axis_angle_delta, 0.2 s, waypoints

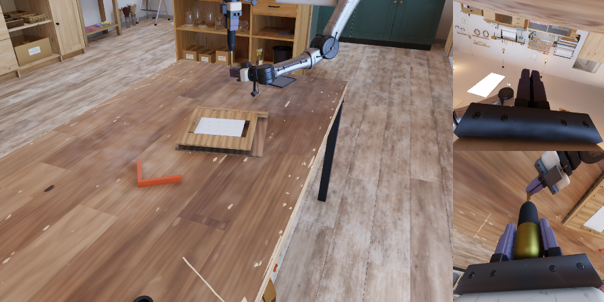R 429 -241 307, -1 1 -100, 69 72 -1, 36. L 430 -230 103, -25 -95 -15, 97 -26 0, 2. Base. Camera 1948 346 650, -80 -32 -51, -37 93 0

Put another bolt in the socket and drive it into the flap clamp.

right position: 0.1 0.1 0.0; rotation: 0.72 -0.15 -0.68 0.8; gripper: 0.0
left position: 0.1 0.0 0.1; rotation: -0.71 -0.66 0.25 0.1; gripper: 0.6
base: 0.0 0.0 0.0
